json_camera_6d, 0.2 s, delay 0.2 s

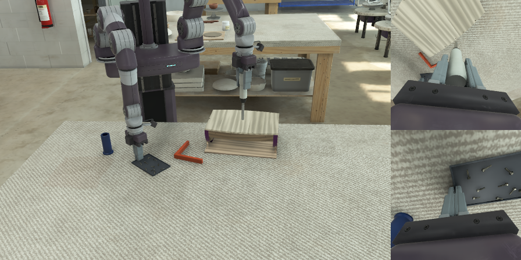R -245 115 1580, 5 89 46, 70 29 -65, 3. L 189 -179 1427, 4 89 46, 47 39 -79, 35. Base. Camera 841, -4 -88 -46
{"right": {"position": [-0.245, 0.115, 1.580], "rotation": [0.712, -0.352, 0.608, 0.701, 0.295, -0.650], "gripper": 0.003}, "left": {"position": [0.189, -0.179, 1.427], "rotation": [0.880, -0.249, 0.404, 0.473, 0.392, -0.789], "gripper": 0.035}, "base": [0.000, 0.000, 0.000]}

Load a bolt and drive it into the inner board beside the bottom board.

{"right": {"position": [-0.246, 0.114, 1.582], "rotation": [0.712, -0.353, 0.607, 0.701, 0.302, -0.646], "gripper": 0.000}, "left": {"position": [0.188, -0.180, 1.426], "rotation": [0.880, -0.251, 0.404, 0.474, 0.392, -0.788], "gripper": 0.025}, "base": [0.000, 0.000, 0.000]}
